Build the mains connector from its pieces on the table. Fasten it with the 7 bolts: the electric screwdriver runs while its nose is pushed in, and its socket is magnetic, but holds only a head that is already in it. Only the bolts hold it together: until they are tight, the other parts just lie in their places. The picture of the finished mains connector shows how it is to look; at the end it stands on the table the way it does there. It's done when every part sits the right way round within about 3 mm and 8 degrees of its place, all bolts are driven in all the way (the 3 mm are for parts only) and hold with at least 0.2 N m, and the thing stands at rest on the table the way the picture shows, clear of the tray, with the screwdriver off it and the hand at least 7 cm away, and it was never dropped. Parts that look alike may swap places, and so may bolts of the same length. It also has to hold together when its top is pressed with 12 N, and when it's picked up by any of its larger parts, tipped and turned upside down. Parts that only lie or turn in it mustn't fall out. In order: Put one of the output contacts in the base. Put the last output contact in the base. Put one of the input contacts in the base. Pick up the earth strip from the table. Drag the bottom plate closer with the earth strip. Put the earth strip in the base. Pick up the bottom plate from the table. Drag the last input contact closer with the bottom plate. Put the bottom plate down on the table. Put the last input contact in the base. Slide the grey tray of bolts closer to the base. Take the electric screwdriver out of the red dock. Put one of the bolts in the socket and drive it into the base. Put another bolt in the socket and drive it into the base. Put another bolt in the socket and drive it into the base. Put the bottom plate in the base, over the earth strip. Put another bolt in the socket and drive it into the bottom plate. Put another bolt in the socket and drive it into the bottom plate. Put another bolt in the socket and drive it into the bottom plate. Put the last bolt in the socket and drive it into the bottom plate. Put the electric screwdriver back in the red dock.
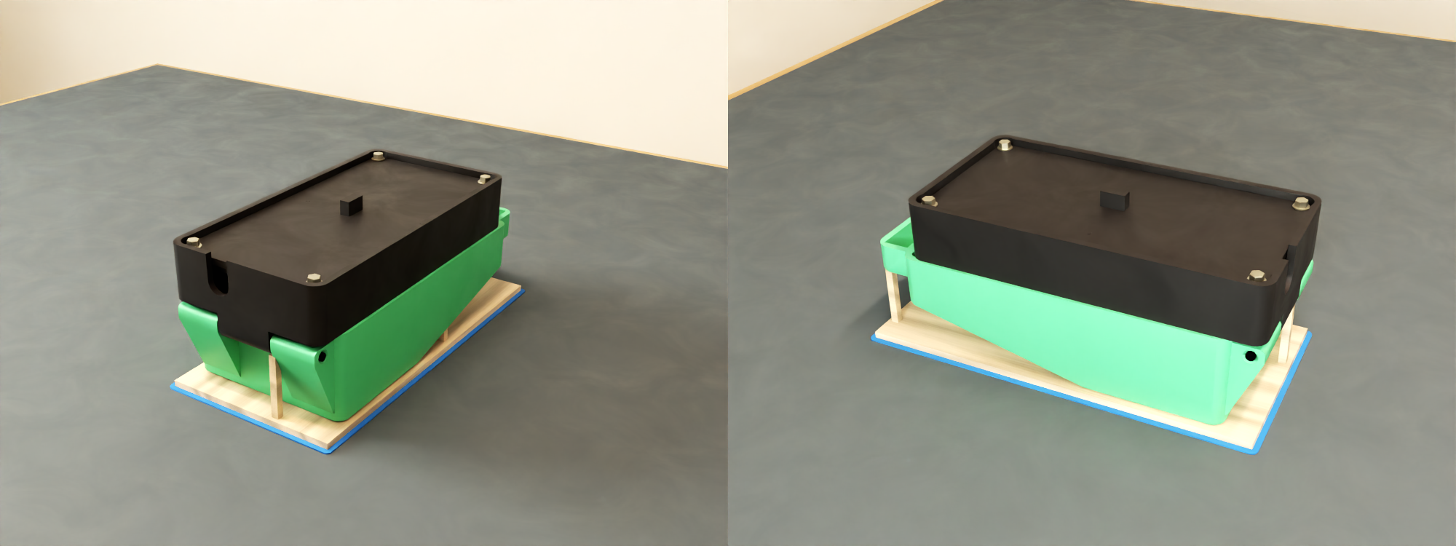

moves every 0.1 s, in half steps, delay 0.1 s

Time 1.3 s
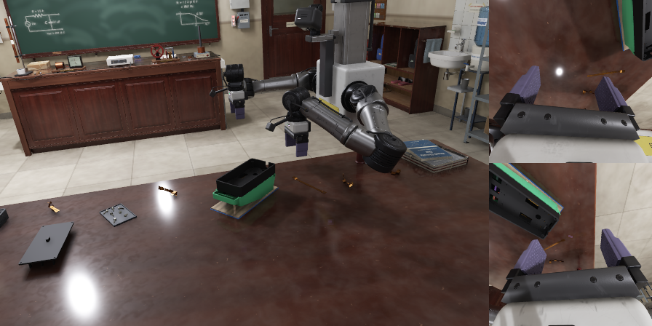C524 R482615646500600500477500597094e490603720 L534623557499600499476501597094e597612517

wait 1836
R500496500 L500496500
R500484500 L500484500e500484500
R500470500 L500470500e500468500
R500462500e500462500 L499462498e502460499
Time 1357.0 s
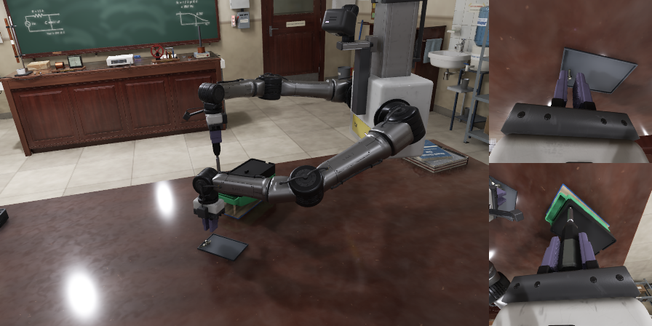C524 R462621587500600500481500598029e518586645 L456679525498600499588501453013e535631503

hold
hold
hold
hold
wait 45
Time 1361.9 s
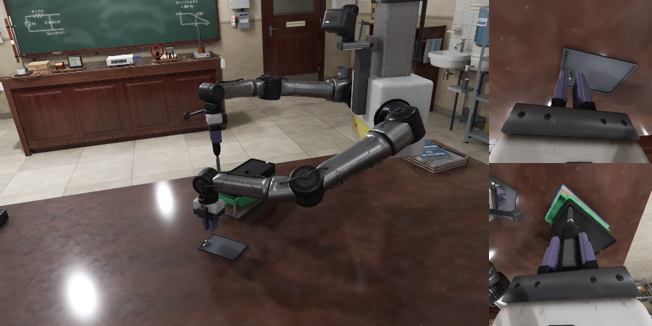C524 R462621587500600500481500598029e518586645 L456679525498600499588501453013e535631503

hold
hold
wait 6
R500500500
R499504498
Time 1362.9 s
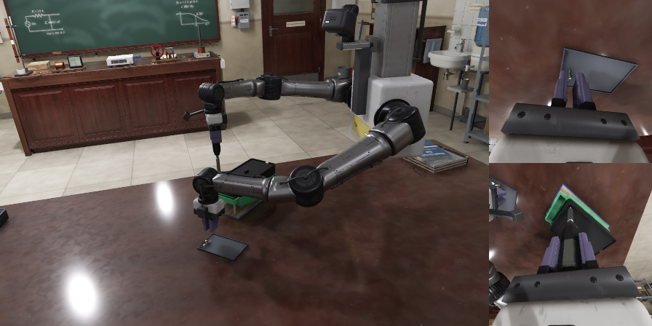C524 R462621587500600500481500598029e518586645 L456679525498600499588501453013e535631503

R497506499
R499506498
R500506500
R500504500
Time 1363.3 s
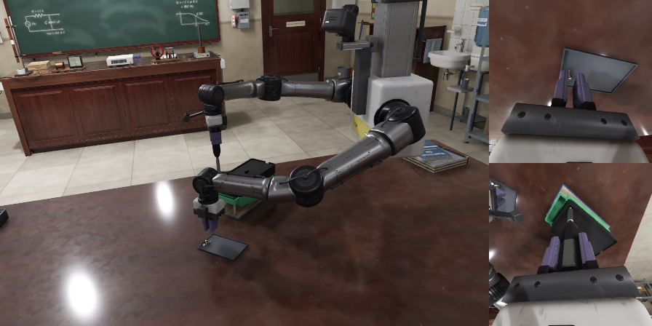C524 R462623586500600500481500598029e518587645 L456679525498600499588501453013e535631503

R498502501
R499502498
R499504498
R500506500
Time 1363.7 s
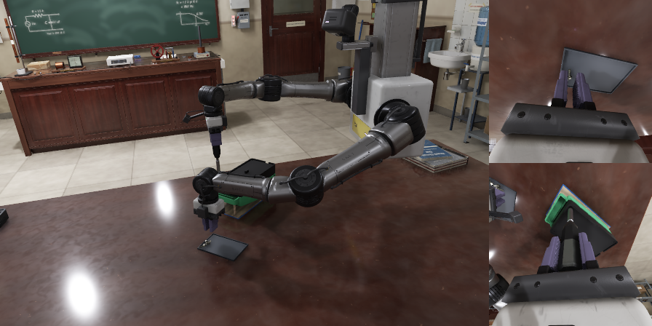C524 R462624586500600500481500598029e518587645 L456679525498600499588501453013e535631504

R500506500
R500506500
R499506498
R500506500
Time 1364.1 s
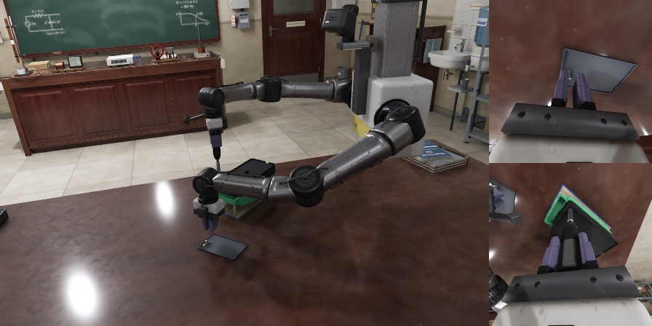C524 R462626586500600500481500598029e518588645 L456679525498600499588501453013e535631503

R500506500
hold
hold
hold
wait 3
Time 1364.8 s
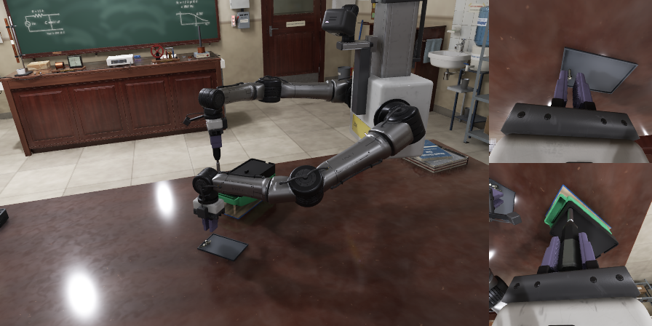C524 R462626586500600500481500598029e518588645 L456679525498600499588501453013e535631504

hold
R500510500
R500514500
R500516500
R500516500
R500516500
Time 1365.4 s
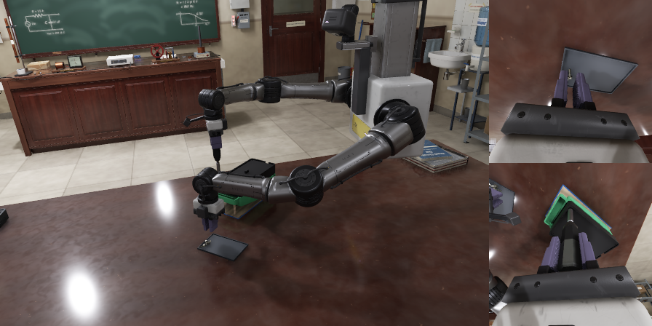C524 R462627586501600500481500598029e518589645 L456679525498600499588501453013e535631504

hold
R500518500
hold
hold
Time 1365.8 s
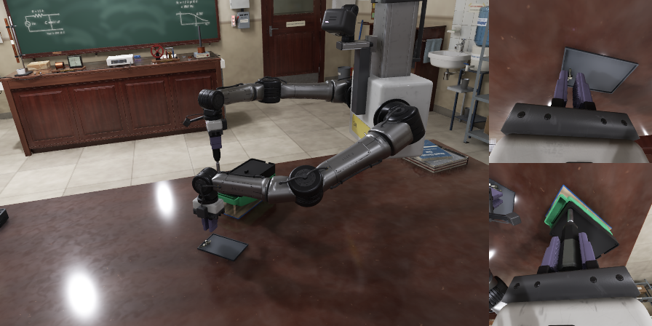C524 R461627586501600500481501598029e518589645 L456679525498600499588501453013e535631504

hold
hold
R501520502
hold
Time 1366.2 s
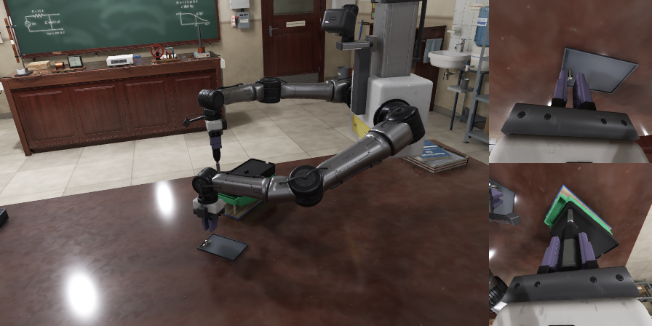C524 R461627586501600499481501598029e518589645 L456679525498600499588501453013e535631504

hold
R503522501
hold
hold
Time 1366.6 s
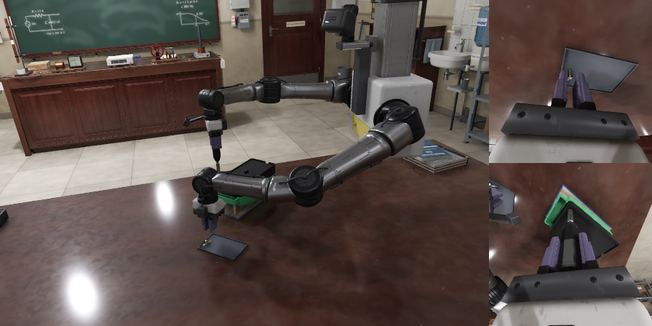C524 R461627586501600500481501598029e518589645 L456679525498600499588501453013e535631504

hold
hold
R500524500
hold
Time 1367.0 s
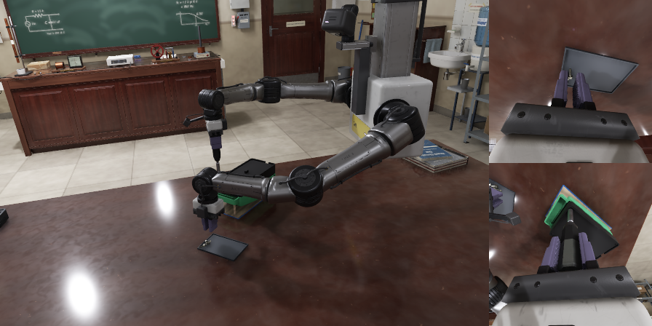C524 R461627586501600499481501598029e518589645 L456679525498600499588501453013e535631504

hold
hold
R503526501 L504502500
hold
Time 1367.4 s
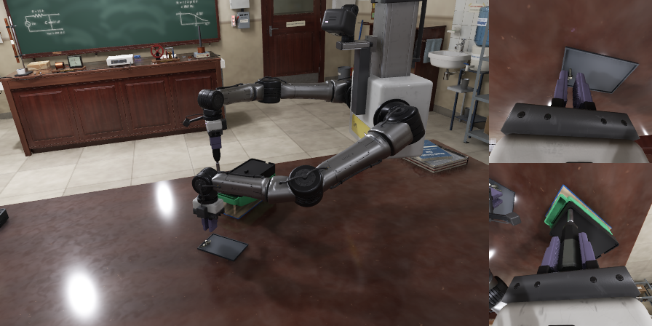C524 R461627586501600500481501598029e518589645 L456679525498600499588501453013e535631504

hold
hold
hold
hold
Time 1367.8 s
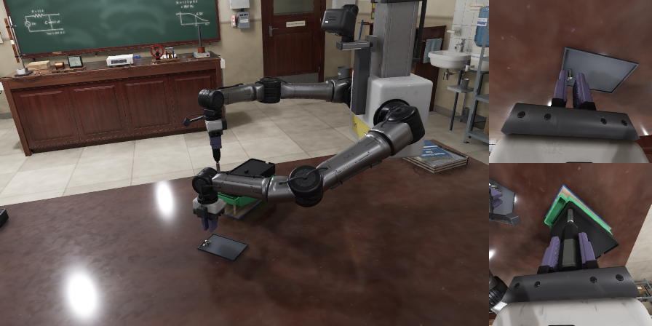C524 R461627586501600500481500598029e518589645 L456679525498600499588501453013e535631503

hold
hold
hold
hold
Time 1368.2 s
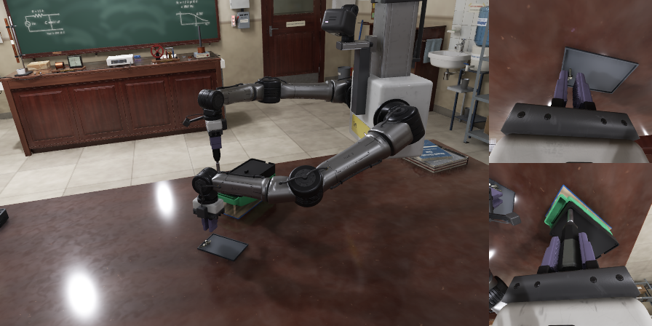C524 R461627586501600500481501598029e518589645 L456679525498600499588501453013e535631503

hold
hold
hold
hold
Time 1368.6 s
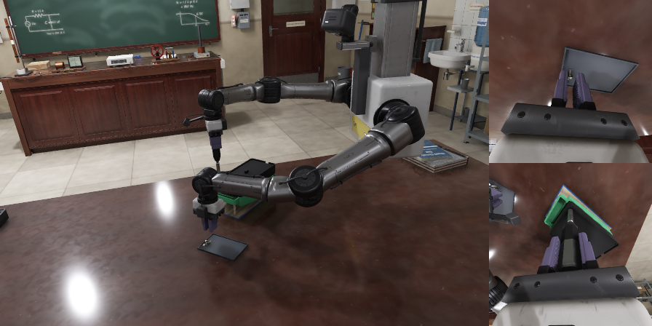C524 R461627586501600500481500598029e518589645 L456679525498600499588501453013e535631503

hold
R501524502
R501520502
R503516501
